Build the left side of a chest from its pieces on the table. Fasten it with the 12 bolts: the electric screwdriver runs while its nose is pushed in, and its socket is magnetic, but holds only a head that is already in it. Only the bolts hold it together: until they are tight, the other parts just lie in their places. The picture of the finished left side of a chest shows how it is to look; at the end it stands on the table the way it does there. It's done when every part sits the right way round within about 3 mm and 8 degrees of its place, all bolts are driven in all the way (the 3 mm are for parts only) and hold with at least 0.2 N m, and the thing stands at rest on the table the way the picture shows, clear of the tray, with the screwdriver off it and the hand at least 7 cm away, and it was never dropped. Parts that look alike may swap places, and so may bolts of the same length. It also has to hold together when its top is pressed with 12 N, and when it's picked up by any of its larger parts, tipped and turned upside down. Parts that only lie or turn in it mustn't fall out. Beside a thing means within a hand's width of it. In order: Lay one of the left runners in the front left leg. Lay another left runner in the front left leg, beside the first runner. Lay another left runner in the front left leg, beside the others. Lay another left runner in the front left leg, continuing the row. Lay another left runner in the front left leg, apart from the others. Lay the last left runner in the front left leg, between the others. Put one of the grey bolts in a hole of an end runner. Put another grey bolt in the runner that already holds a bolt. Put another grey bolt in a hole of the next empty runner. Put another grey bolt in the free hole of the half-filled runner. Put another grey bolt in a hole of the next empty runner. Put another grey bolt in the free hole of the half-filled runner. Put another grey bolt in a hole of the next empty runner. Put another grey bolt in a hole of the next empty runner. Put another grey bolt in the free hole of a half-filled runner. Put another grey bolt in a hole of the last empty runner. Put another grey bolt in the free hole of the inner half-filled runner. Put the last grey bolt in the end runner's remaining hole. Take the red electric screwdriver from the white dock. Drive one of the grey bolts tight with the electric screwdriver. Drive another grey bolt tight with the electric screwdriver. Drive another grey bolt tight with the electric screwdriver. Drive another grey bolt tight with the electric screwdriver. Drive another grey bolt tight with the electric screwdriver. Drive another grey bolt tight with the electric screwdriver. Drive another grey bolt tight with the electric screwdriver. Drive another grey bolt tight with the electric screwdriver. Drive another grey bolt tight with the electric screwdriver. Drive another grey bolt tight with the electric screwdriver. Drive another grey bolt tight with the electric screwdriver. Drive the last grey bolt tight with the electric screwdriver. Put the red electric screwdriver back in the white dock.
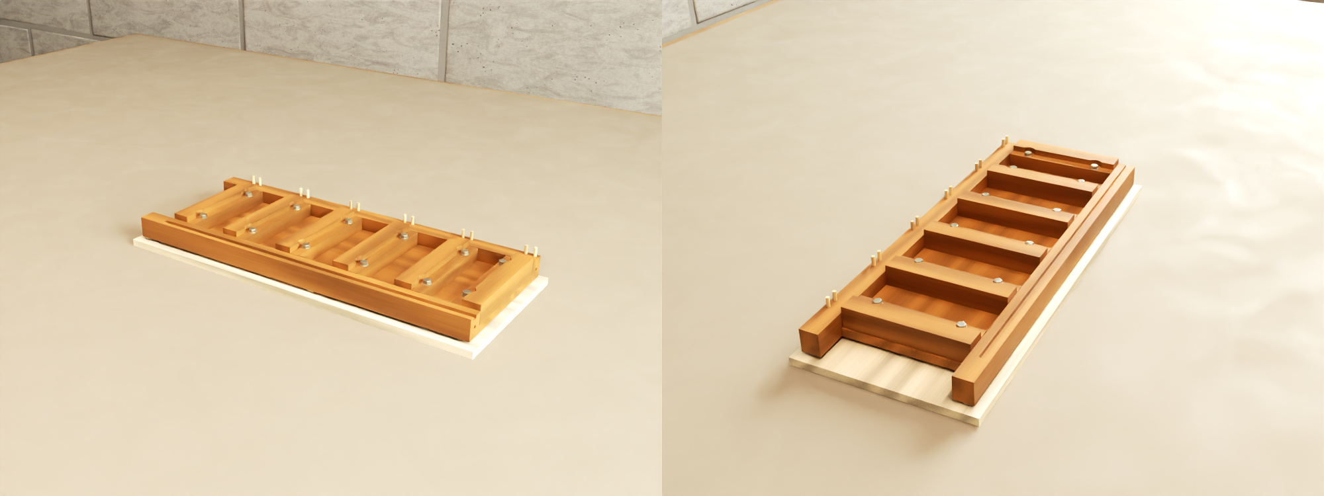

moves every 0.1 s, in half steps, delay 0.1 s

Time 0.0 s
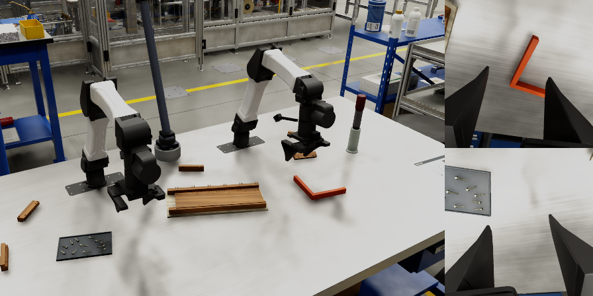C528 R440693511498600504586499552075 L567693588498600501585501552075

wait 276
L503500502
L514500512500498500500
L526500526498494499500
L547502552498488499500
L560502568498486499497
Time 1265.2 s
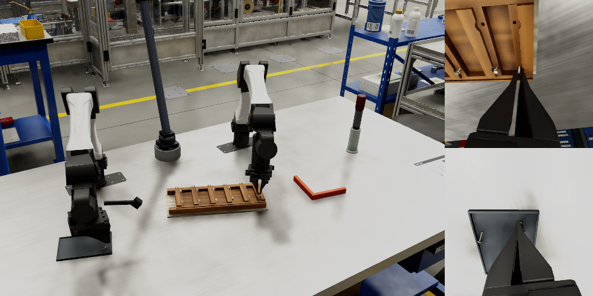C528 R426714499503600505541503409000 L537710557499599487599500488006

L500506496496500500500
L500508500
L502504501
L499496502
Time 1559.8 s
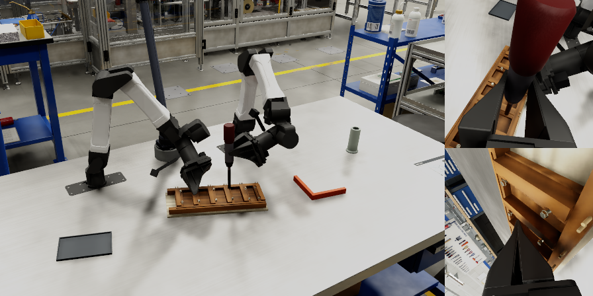C528 R482713552545562436474578558000 L509679563415541467460490591029

L506504497498502503500
L508514498500502500500
L509528500503502495500
L508544502506500490500
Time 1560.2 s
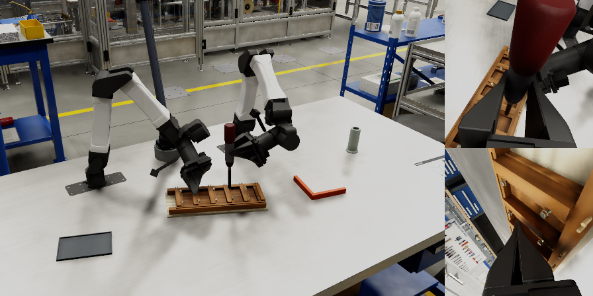C528 R482713552545562436474578558000 L510679563414541468461489591029

L507558504510500487500
L510572506513500482500
L511584509515500478500
L512594511516502475500
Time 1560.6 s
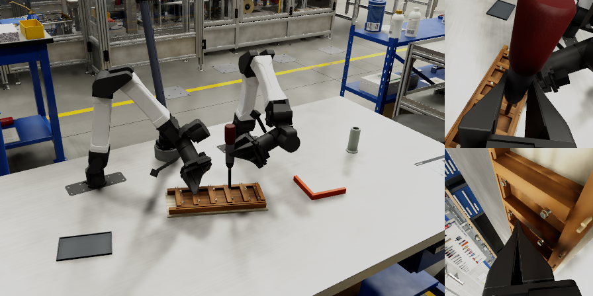C528 R482713552545562436474578558000 L510680563414541468461489591029

L513600514520502472500
L510604515521502471500
L513606514
hold
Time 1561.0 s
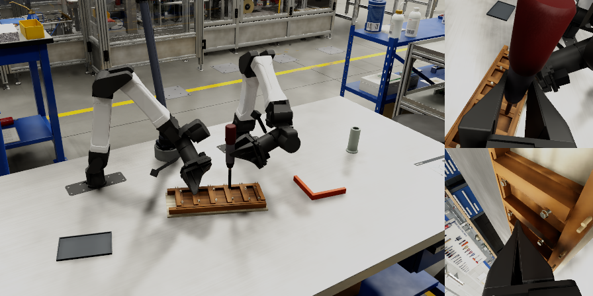C528 R482713552545562436474578558000 L510680563414540468461489591029

L510606515522504469500
hold
hold
hold
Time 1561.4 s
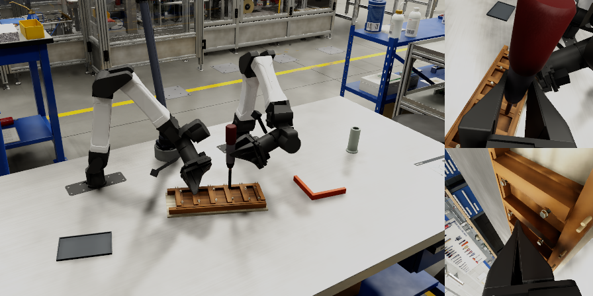C528 R482713552545562436474578558000 L510680563414540468461489591029

hold
hold
hold
hold
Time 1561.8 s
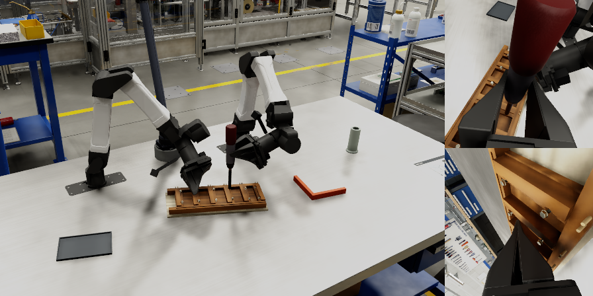C528 R482713552545562436474578558000 L511680563414540468461489591029

hold
hold
hold
hold
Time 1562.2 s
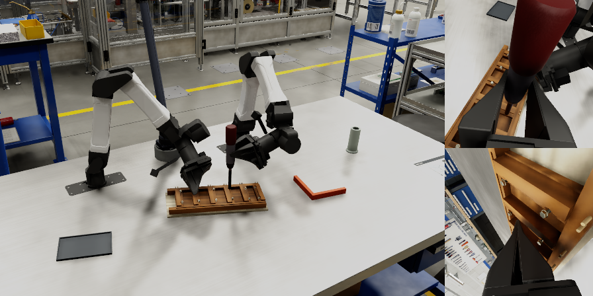C528 R482713552545562436474578558000 L511681563414540468461489591029

hold
hold
hold
hold
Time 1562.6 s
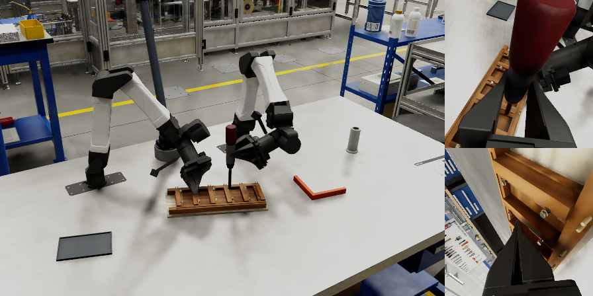C528 R482713552545562436474578558000 L511681563414540468461489591029

hold
hold
hold
hold
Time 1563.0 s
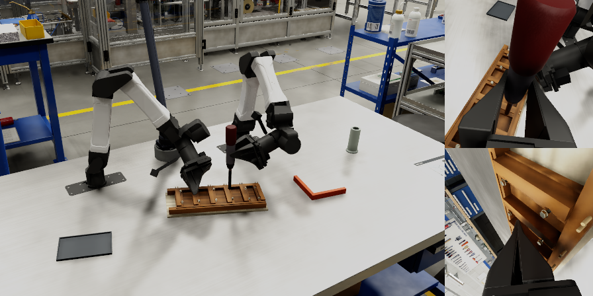C528 R482713552545562436474578558000 L511681563414540468461489591029

hold
hold
hold
hold
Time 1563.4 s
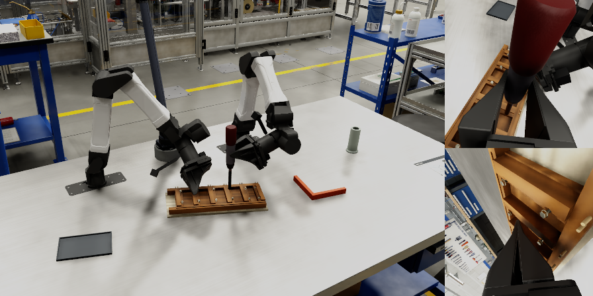C528 R482713552545562436474578558000 L511681563414540468461489591029

hold
hold
hold
hold
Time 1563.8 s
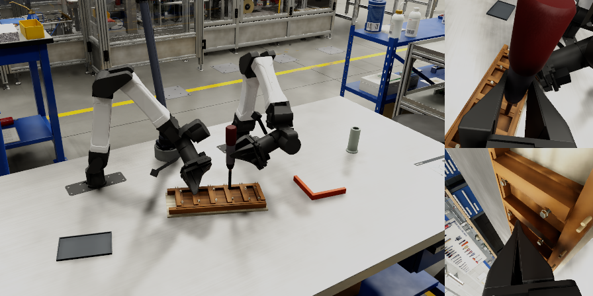C528 R482713552545562436474578558000 L511681563414540468461489591029

hold
hold
hold
hold
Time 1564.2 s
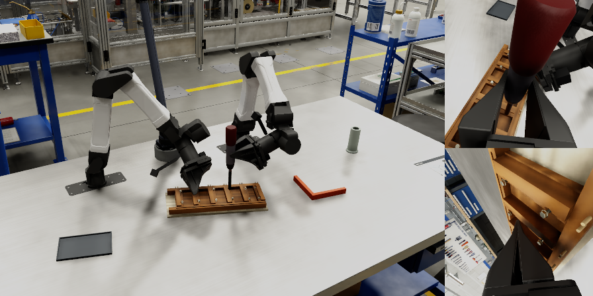C528 R482713552545562436474578558000 L511681563414540468461489591029

hold
hold
hold
hold
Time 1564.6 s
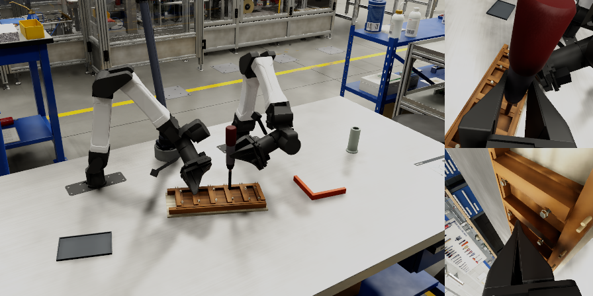C528 R482713552545562436474578558000 L511681563414540468461489591029

hold
hold
hold
hold
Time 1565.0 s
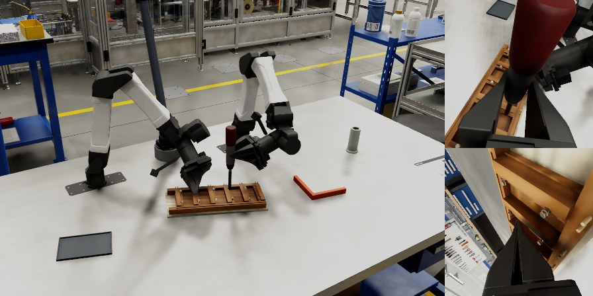C528 R482713552545562436474578558000 L511681563414540468461489591029

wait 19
L512596516
L511592513519502470500
L510582510516502472500
L512568507514500476500
L506554506511502481500
L503538504505502487500
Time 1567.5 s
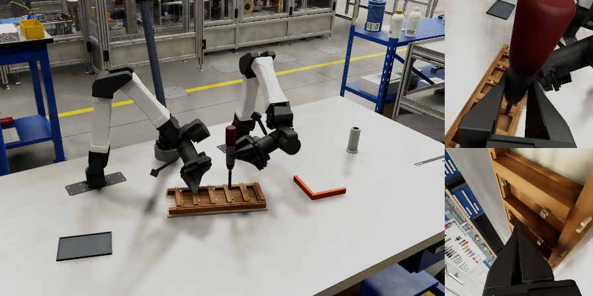C528 R482713552545562436474578558000 L510681563414540468461489591029

L502522501502500492500
L501508498497500496500
L499494497495500502500
L497480496492500507500
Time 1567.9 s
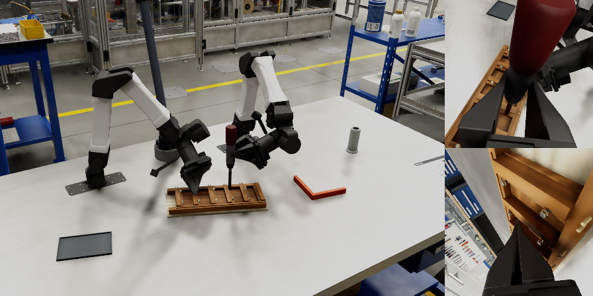C528 R482713552545562436474578558000 L510680563413539468461489592029

L497466496487500511500
L497454498483502513500
L494442499481502517500
L494430499478502522500
